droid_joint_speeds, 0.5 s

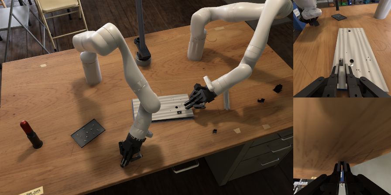R joints 12 55 -17 92 71 54 48, 639 -290 30, 33 -50 -80, 83 55 0, 6. L joints -29 59 -42 109 -31 33 129, 461 101 75, -9 -78 -62, -99 15 -4, 14. Camera 1155 -357 1109, -60 20 -77, 31 95 0

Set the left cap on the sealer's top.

[0.02, -0.10, 0.02, 0.01, -0.11, 0.03, -0.31, 1.00, -0.09, -0.40, 0.21, -0.10, 0.32, 0.35, -0.07, 0.89]
